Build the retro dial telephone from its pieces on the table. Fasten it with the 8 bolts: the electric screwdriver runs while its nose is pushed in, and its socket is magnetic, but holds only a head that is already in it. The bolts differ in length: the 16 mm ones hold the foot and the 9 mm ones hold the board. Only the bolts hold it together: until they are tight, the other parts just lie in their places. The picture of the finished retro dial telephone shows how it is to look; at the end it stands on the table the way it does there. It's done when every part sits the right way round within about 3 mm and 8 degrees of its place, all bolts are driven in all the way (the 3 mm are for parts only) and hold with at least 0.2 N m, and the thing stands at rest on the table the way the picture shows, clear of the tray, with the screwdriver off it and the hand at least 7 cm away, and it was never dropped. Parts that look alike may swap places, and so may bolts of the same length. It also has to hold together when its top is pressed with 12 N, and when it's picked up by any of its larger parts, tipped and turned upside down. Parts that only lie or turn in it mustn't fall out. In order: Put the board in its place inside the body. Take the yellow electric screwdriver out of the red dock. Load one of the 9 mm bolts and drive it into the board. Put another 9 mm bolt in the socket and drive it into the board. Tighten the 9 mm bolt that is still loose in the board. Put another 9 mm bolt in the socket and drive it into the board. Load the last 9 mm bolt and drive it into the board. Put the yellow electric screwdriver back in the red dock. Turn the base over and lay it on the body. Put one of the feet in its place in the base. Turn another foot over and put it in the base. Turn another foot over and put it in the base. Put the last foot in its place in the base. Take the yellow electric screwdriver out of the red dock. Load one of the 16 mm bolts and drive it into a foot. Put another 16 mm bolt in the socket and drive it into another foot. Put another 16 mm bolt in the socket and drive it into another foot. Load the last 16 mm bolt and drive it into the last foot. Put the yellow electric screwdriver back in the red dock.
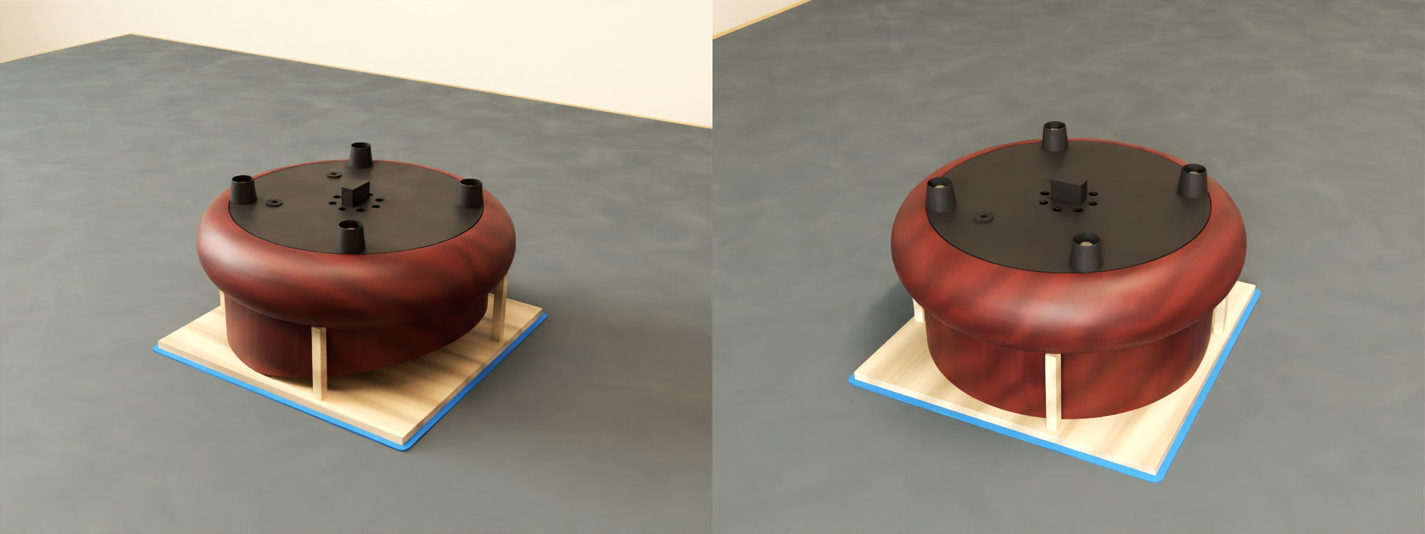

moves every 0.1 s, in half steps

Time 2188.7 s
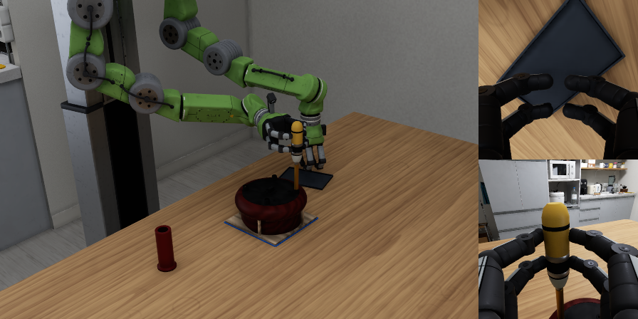C525 R531653612543500410410500457022t519479645i518517644m482518644r482480645e432632654 L547704674500600500474500597011t518513630i518487630m482487630r482513631e484627715

Ri499464479m499463479r499540476
Ri499464479m499463479r499540476
Ri499464479m499463479r499540476
Ri499464479m499463479r499540476
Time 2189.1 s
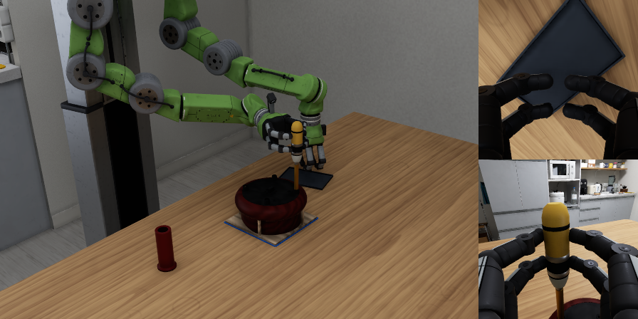C525 R531653612543500410410500457022t519479645i518518644m482518644r482480645e432632654 L547704674500600500474500597011t518513630i518487630m482487630r482513631e484627715

Ri499464479m499463479r499540476
Ri499464479m499463479r499540476
Ri499464479m499463479r499540476
Ri499464479m499463479r499540476
